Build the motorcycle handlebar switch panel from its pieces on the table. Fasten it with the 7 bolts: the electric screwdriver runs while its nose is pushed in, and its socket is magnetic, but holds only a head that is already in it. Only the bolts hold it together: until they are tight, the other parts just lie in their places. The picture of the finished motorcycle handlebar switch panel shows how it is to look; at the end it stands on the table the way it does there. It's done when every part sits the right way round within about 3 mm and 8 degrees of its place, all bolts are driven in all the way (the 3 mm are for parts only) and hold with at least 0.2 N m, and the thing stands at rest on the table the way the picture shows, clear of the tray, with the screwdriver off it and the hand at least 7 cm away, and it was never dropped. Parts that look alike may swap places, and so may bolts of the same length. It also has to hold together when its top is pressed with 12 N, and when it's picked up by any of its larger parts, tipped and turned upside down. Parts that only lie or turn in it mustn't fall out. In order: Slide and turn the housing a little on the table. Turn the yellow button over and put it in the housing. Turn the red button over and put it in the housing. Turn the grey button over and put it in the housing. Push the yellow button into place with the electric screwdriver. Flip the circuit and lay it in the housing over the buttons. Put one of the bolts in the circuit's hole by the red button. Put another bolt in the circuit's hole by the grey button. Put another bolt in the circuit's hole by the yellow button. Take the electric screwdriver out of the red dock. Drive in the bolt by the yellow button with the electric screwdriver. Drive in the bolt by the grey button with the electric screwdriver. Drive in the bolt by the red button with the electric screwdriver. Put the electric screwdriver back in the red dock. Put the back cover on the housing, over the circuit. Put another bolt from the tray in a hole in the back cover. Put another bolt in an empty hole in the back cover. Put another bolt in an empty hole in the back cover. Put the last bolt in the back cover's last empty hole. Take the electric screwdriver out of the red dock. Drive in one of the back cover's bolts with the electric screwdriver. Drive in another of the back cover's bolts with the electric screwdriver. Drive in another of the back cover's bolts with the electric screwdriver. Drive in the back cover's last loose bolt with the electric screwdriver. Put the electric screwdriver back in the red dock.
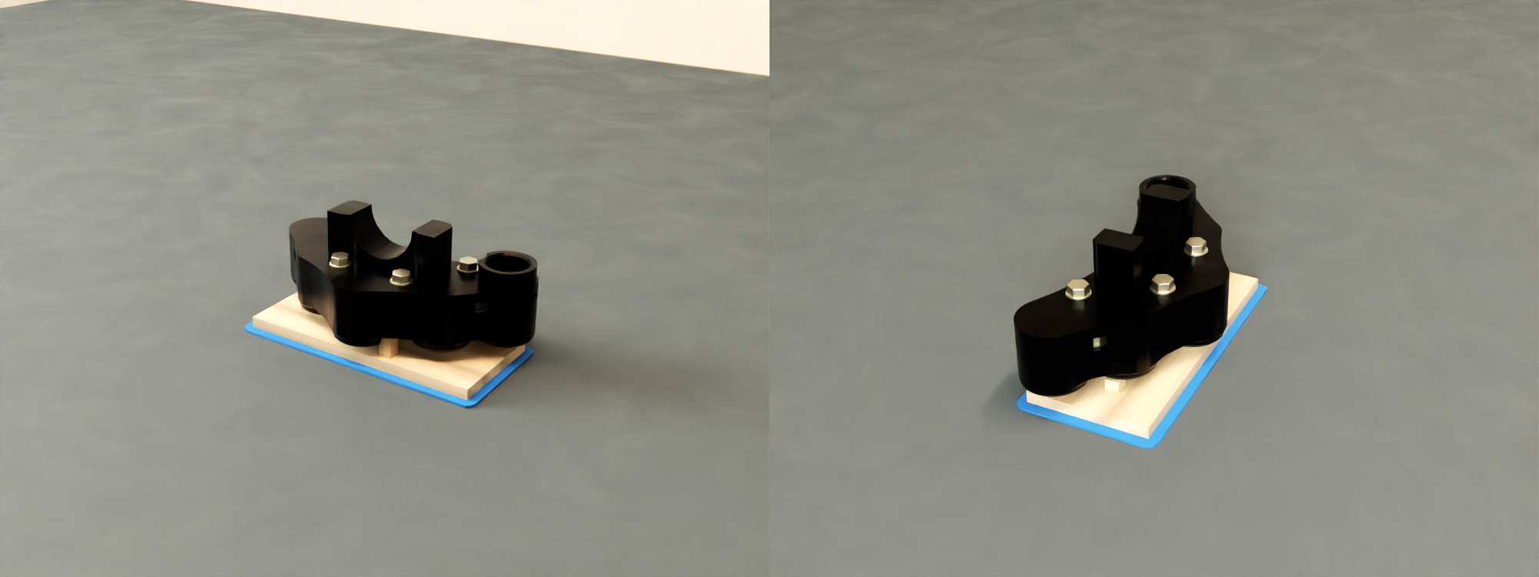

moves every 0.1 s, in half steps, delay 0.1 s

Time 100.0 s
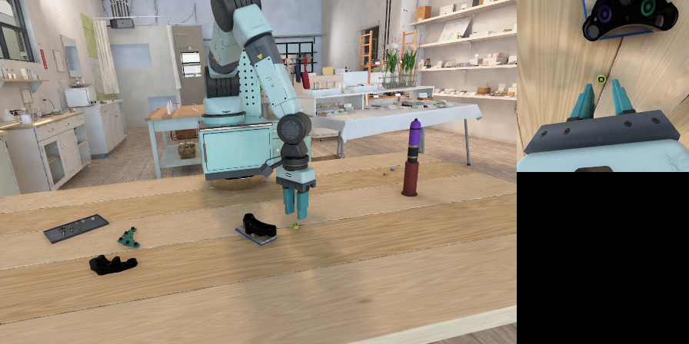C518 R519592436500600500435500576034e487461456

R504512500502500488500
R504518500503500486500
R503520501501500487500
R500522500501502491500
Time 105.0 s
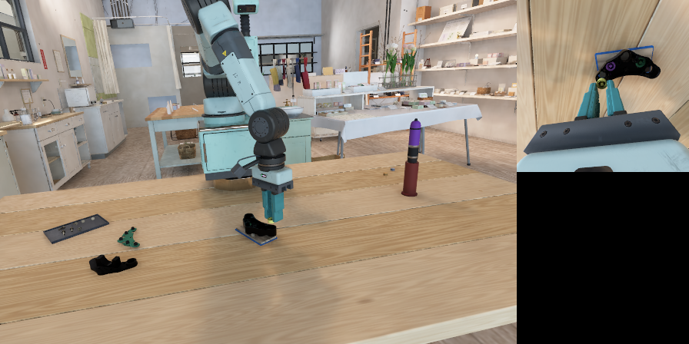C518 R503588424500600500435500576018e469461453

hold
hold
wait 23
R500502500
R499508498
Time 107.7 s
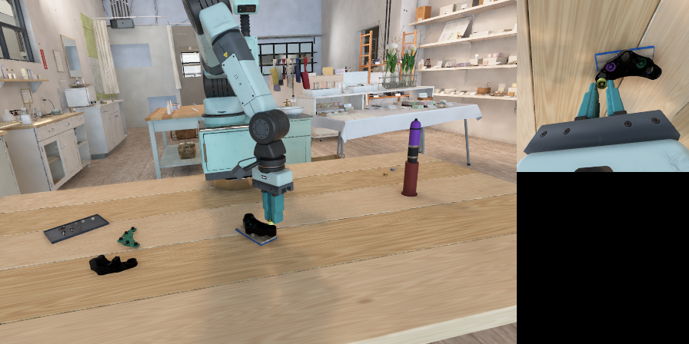C518 R503589424500600500435500576018e470461453

R499512498
R500514500
R500512500
R500508500
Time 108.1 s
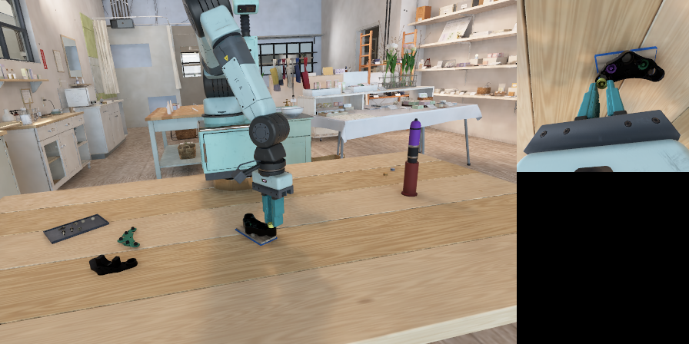C518 R503591424500600500435500576018e470463452

R500504500
R500502500
hold
hold
hold
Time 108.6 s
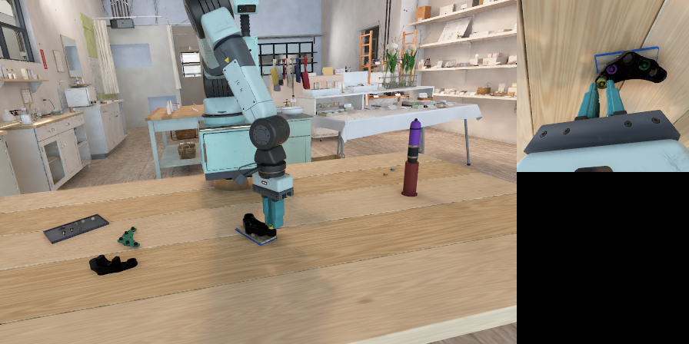C518 R503592424500600500435501576018e471464452

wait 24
R497500499500504500500
R497500499500506500500
hold
hold
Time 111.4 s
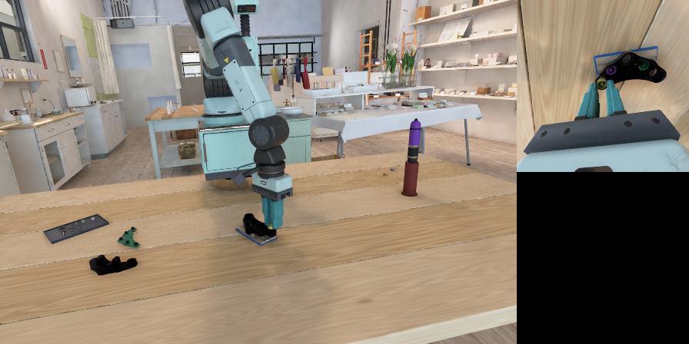C518 R503592424500600500437501578018e471463452

hold
hold
hold
hold
hold
hold
R502502499
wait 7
R501498502
hold
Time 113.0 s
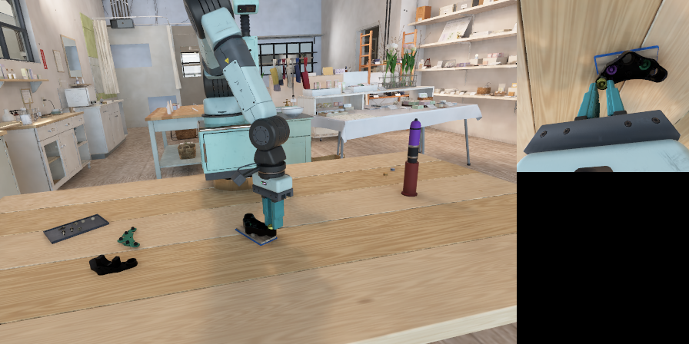C518 R503592424500600500437500578018e471464452

hold
R500502500
hold
hold
hold
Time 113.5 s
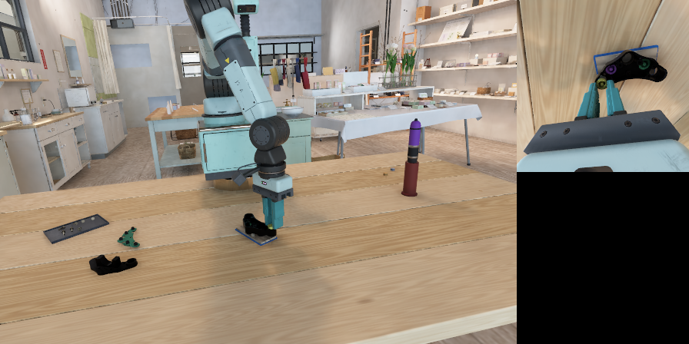C518 R503592424500600500437501578018e471464452

hold
hold
hold
R500500500498500501508
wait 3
R500498500
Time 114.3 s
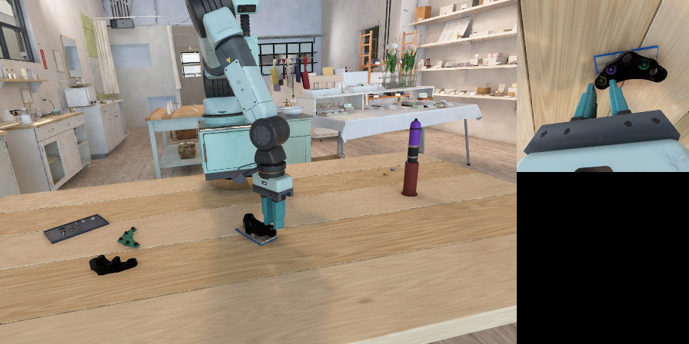C518 R503592424500600499437501578026e472463452

R500492500
R500484500
R500476500
R498472501
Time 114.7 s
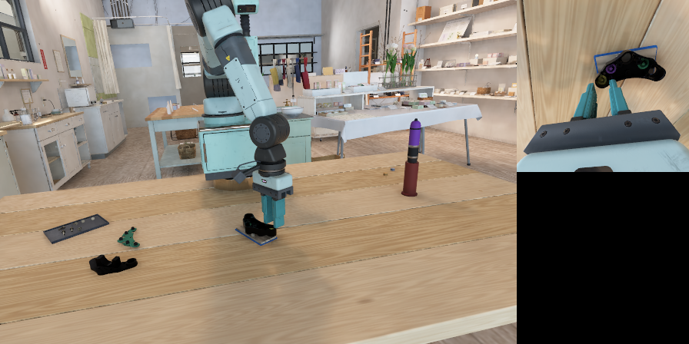C518 R503590424500600499437501578026e471461453

R498478501
R500488500
hold
hold
